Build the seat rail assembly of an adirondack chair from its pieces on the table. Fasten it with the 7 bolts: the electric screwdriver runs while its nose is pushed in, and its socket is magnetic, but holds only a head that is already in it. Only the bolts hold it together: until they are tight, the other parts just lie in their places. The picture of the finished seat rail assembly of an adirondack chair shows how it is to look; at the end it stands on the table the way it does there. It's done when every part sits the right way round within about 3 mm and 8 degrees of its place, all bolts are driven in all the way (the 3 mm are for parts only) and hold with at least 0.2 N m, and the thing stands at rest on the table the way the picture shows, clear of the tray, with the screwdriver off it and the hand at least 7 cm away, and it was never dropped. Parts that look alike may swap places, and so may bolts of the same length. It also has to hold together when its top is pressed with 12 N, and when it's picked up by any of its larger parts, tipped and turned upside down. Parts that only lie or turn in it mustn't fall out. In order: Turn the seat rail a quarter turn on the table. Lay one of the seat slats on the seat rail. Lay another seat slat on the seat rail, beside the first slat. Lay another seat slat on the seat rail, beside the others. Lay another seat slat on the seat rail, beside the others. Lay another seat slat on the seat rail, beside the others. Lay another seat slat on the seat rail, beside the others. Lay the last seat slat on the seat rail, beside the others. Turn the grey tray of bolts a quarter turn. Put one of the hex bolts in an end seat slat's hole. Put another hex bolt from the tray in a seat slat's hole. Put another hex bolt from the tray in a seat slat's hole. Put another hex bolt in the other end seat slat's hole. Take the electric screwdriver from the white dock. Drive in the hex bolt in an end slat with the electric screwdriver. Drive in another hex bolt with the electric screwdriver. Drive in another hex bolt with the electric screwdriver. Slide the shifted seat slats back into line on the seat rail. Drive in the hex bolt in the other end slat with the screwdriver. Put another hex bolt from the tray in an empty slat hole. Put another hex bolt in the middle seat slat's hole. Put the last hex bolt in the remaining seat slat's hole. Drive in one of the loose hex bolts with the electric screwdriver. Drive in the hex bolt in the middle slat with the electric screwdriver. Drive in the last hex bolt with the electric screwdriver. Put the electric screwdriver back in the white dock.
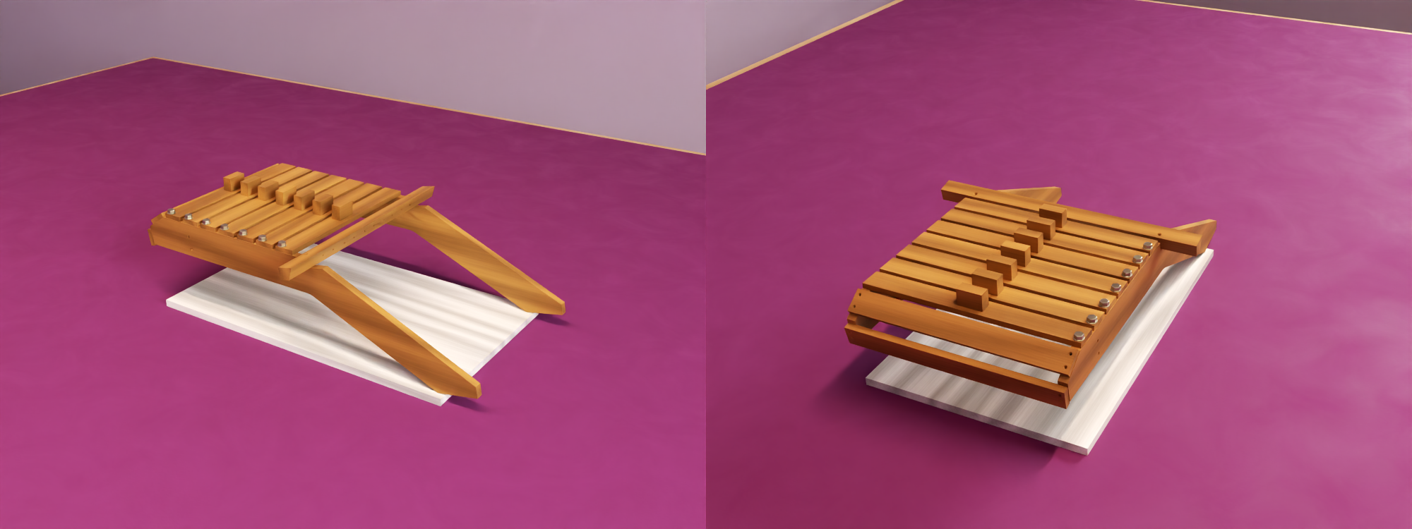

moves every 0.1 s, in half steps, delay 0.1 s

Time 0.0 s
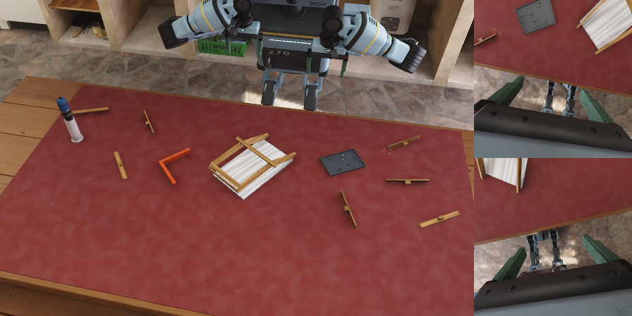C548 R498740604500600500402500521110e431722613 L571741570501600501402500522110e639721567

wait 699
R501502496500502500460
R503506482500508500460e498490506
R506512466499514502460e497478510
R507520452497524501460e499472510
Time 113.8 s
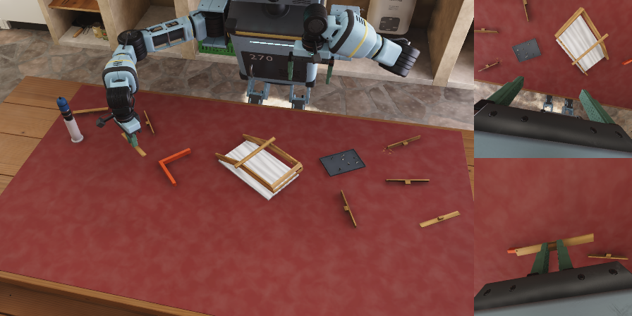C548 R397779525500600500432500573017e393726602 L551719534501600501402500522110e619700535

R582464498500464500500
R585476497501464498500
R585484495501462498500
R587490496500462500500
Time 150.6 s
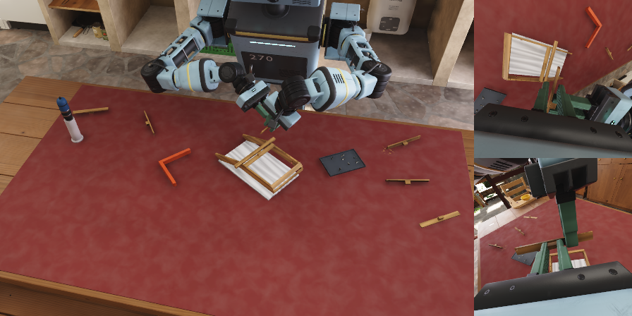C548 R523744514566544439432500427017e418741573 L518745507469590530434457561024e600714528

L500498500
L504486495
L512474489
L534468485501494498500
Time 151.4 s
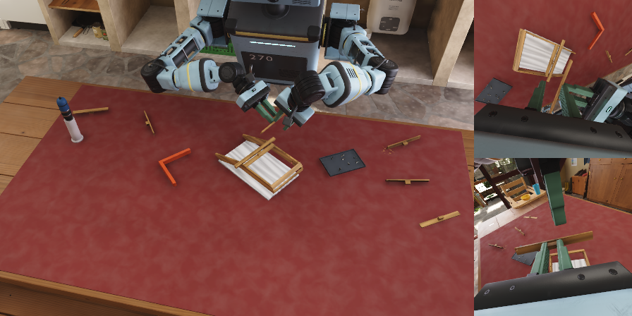C548 R524744514566544439432500427017e418741573 L529739503470591530427458554029e606712529

R483496514501500503500 L586532491511468485500
R479518512511500512500 L583532494512466483500
R482546505523500522500 L583532496512466483500e558504522
R486562498532500531500 L583530496510464482500
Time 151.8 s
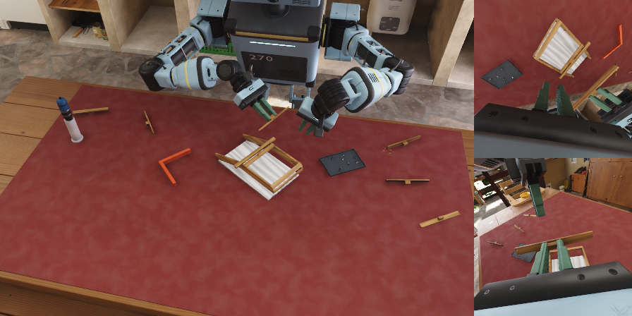C548 R521745516564548440432500427017e416739574 L548745501474591531412464531015e620715532

R490566497538502539500 L581530494510462480500
R490568497541502542500 L581534496512462481500
R489562495541502544500 L578532497510460480500
R489558496543502545500 L576534496510460480500
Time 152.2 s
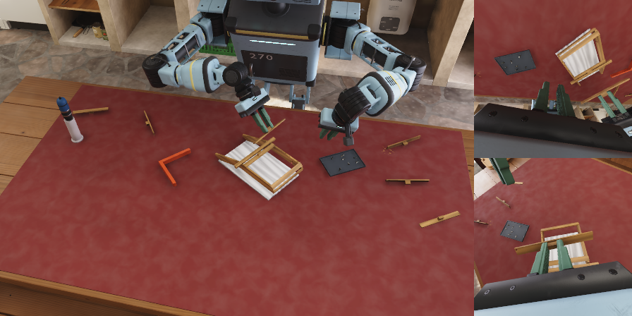C548 R518759515547577457431502428017e422731569 L566752500478592532403476502015e631716537

R490554499541504544500 L575534496508460480500
R489556496539504542500 L575534496508460480500
R489558495538502539500 L575532496508460480500
R490554497530502532500 L574530498508458480500
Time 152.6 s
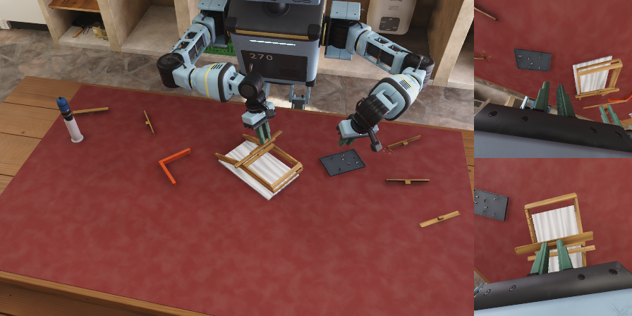C548 R516771515518597484429501430017e438726560 L582759499483593532404492471015e639718542

R494548500520502523500 L575530500507458479500e530500524
R496542501509500511500e525518493 L574530498507460479500
R498534499 L573530493507460479500e522502517
R497526501 L575534494507458479500
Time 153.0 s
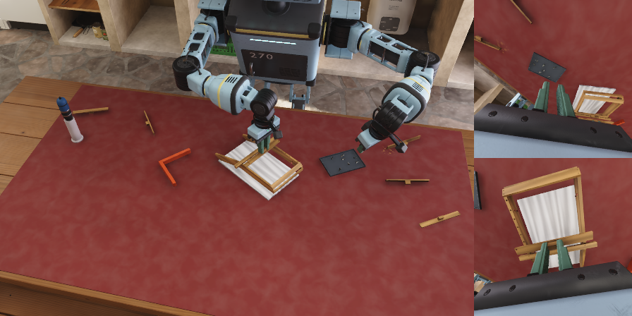C548 R514781514501600500428500430017e449727556 L598766499487594533418508444015e646719547

L575528494504460480500
L576534496504460480500
L578536497504462480500
L581532496502462480500
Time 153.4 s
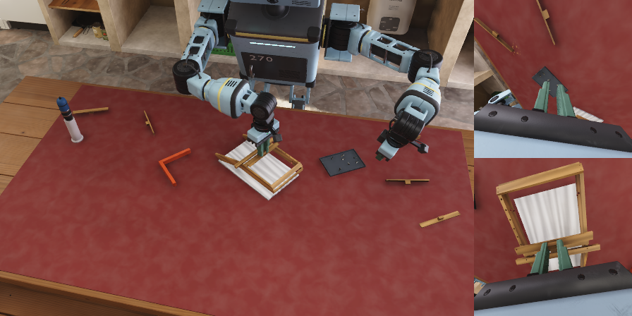C548 R514784514501600500428500430017e449730556 L614773497491594534441522422015e650721550

L583532496502464480500
L583536496502466482500
L580538498502466482500e508504509
L578540497501468484500
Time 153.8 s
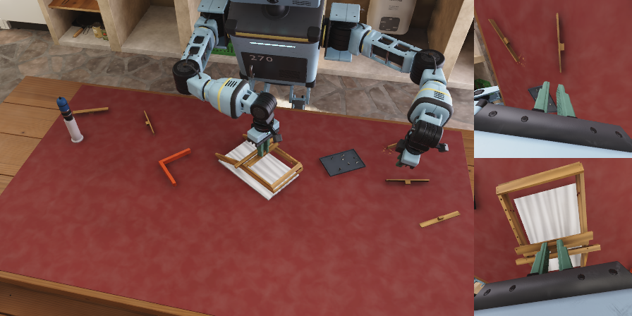C548 R514785514501600500428500430017e449730556 L632780496496594534468531410015e653723553

L575540494500472485500
L569542494500478487500
L556540494501484490500
L532540497500492494500
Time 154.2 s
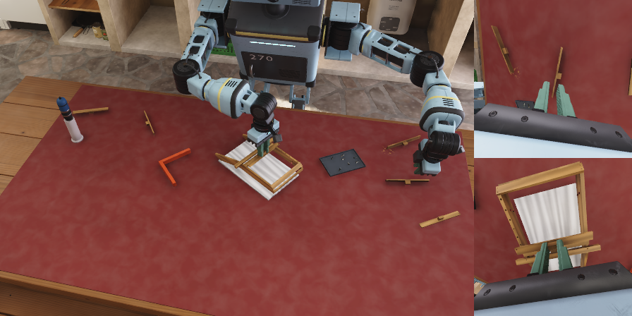C548 R514785514501600500428500430017e449730556 L648789495498594534492534406015e653725553

L513536498
L503522499
hold
hold
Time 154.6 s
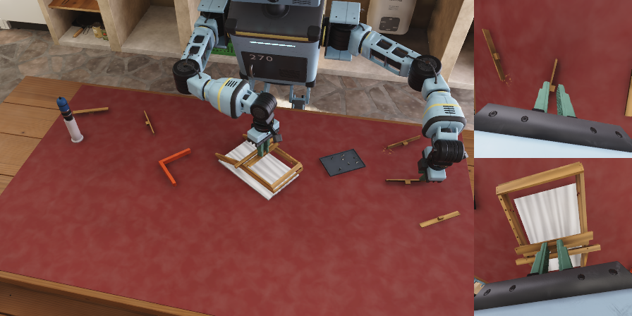C548 R514785514501600500428500430017e449730556 L653796495500594534496534406015e652728552

hold
hold
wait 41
R499506502
R499516504501502503500
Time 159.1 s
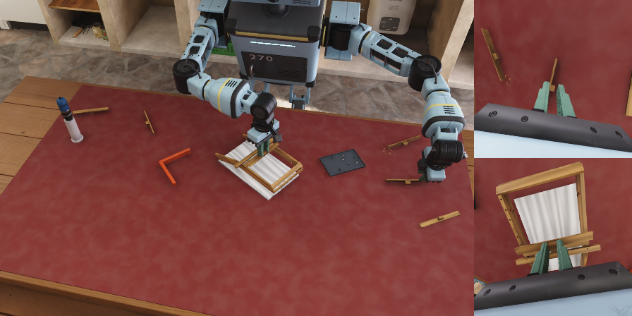C548 R514785514501600500428500430017e449730556 L653796495500594534496534406015e652728552

R499520504
R499516502
R499512502
R498510499
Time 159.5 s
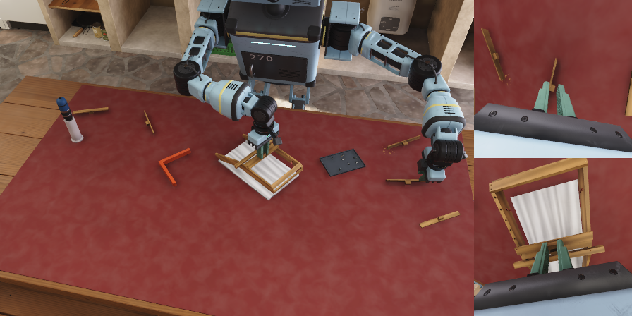C548 R514788515499600500428500431017e449731556 L653796495500594534496534406015e652728552

R500508500
R500504500
hold
R500500500500500500515
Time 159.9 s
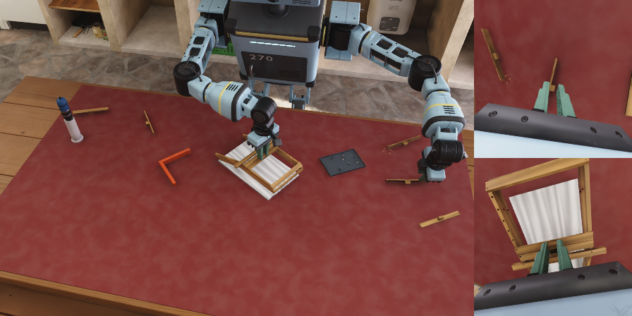C548 R514790515499600500428500431017e449732557 L653796495500594534496534406015e652728552

R500500500500500500508
hold
hold
hold
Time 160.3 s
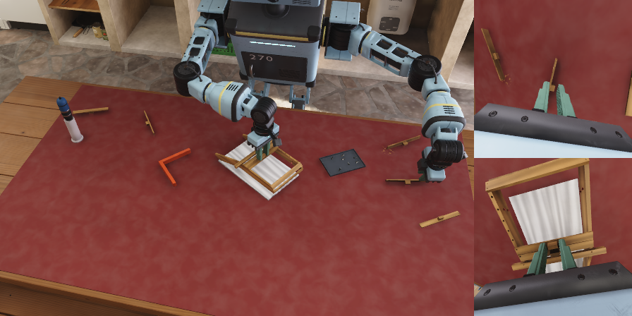C548 R514790515499600500428500431025e449732556 L653796495500594534496534406015e652728552

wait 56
R502492501 L503510505
R502482501 L505524510
R502470501 L507536517501498498500
R503462499 L509540519
